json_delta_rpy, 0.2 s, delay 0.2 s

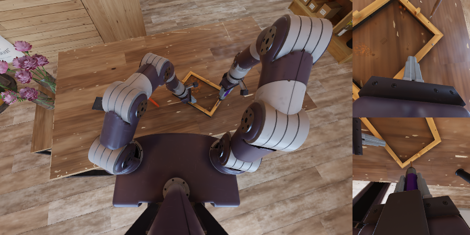R 401 -261 206, 1 1 -100, 50 -86 -1, 31. L 437 -115 48, 0 -58 -81, -100 0 0, 0. Base. Head 0 68. Camera 0 -2 843, 37 0 -93, 0 -100 0

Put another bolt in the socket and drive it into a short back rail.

{"right": {"position": {"x": -1.7, "y": -0.8, "z": -7.2}, "grip": 0.00}}
